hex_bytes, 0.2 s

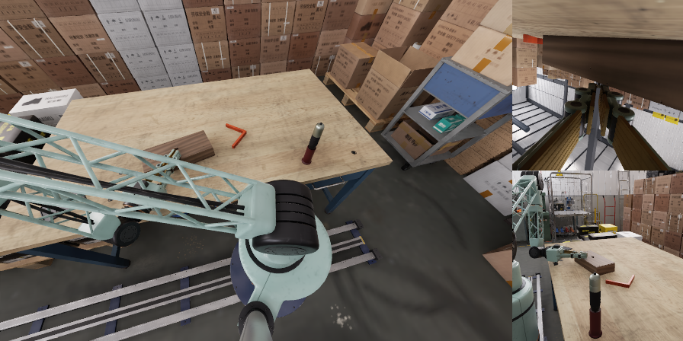R -360 583 483, 27 0 96, -96 -1 27, 6. Base. Camera 668, 0 82 57, 100 0 0

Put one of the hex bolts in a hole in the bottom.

817804803800800800FFF800800800
